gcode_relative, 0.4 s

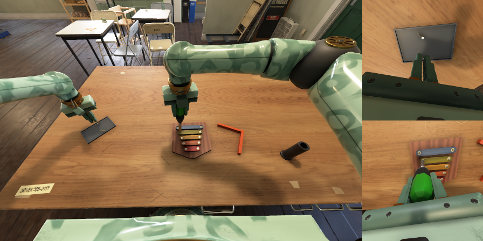R 479 -1 176, 1 1 -100, 18 -98 0, 34. L 533 429 67, 0 0 -100, -46 89 0, 5. Base. Camera 167 -1 540, 60 -1 -80, -1 -100 0

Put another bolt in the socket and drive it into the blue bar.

T1 G91 G1 X0.0 Y0.0 Z0.0 A0.0 B0.0 C0.0 S0.0
T2 G91 G1 X9.1 Y12.0 Z2.6 A0.1 B0.0 C39.4 S7.6
